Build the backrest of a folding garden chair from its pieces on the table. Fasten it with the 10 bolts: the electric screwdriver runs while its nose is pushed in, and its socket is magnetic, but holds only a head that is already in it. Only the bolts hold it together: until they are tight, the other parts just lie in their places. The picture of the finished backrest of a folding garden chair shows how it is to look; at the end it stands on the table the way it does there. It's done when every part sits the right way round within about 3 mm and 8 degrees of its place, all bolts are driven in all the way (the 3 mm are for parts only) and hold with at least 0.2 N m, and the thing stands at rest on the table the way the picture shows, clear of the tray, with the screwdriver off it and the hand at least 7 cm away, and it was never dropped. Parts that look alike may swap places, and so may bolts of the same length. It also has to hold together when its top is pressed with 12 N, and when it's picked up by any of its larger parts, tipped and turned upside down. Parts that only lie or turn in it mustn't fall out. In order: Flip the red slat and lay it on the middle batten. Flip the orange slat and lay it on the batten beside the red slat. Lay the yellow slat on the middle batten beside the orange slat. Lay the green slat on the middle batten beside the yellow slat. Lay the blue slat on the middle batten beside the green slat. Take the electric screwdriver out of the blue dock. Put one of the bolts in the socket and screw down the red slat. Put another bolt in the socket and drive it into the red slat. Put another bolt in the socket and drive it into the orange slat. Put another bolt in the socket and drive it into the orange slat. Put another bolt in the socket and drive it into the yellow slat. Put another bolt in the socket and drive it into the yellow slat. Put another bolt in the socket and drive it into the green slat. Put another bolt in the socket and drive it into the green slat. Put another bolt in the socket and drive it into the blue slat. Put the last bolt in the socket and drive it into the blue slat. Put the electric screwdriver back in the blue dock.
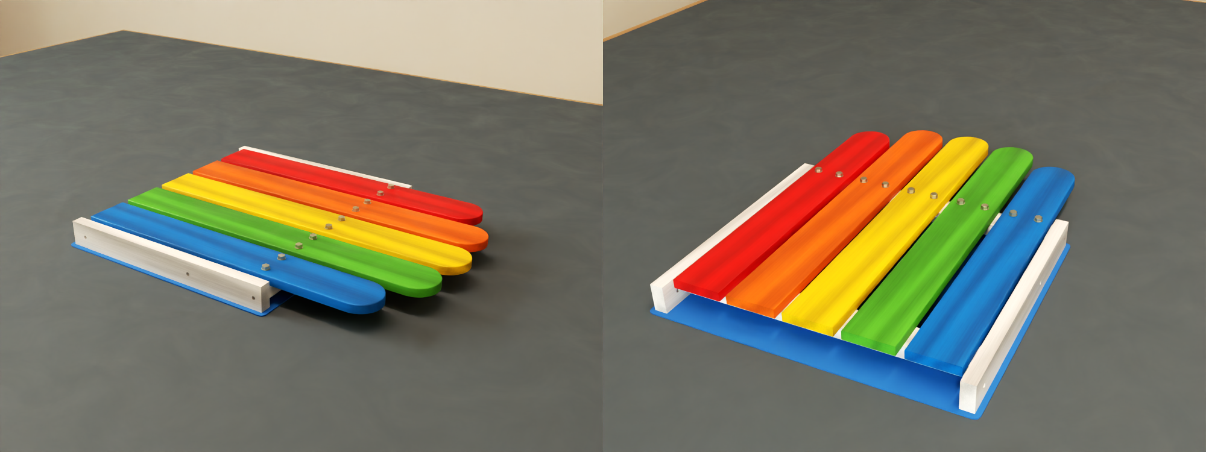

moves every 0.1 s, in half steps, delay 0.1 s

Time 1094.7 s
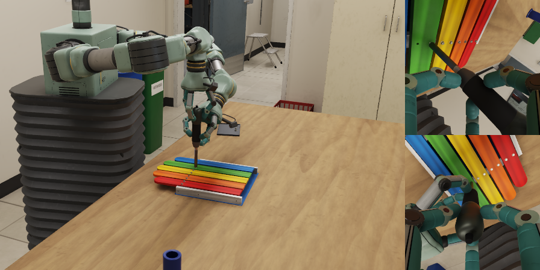C520 R500613613501600500401501486028t500475644i518509643m482510643e469553551 L502634614461559429562460433033t500524634i521488633m479487634e503573718

Lt500490493i485509489m515509489
Rt499515494 L497496500i486508490
Rt499515494 Li487507492m513508492
Rt499515494 Lt500491495
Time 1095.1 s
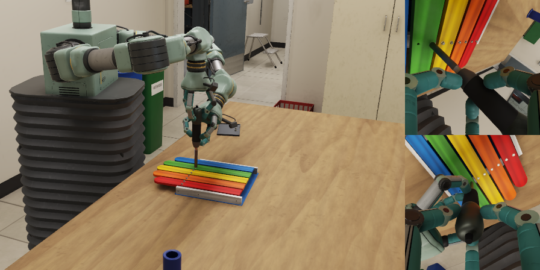C520 R501613613501600500401501486028t500475644i518509643m482510643e469553551 L501634614461559429562460433031t500524632i520489632m480488632e503573718

R496506499t499515494 L497496500m512508492
Rt499516494 Li489507493
R496508499t499516493 Lt500492495i489506494m511508493
Rt499516493 Li490506494
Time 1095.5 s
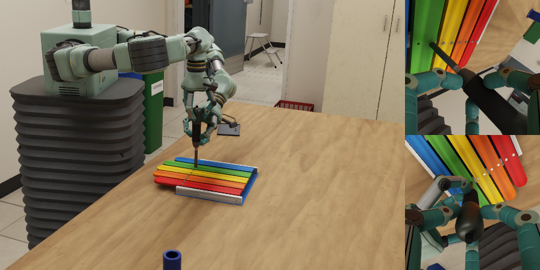C520 R500613613501600500401501486028t500475644i518509643m482510643e469553551 L501634614461559429562460433030t500524632i519489631m480488632e503573718

R497508500t499516493 Li490505495m510507493
Rt499516493 L496496499
R497508500t499515493 Li491505495
R496508502t499515493 Lm509508493
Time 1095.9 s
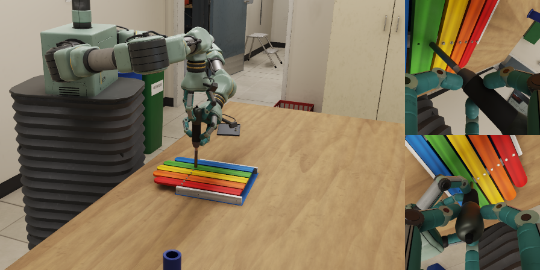C520 R501614613501600500401501486028t500475644i518509643m482510643e469553551 L501634614461559429562460433030t500524632i519489631m480488632e503573718

Rt499515494 L496496499t500493496
R496508502t499515494 Li491505496
R497508500t499515494
Rt499515494
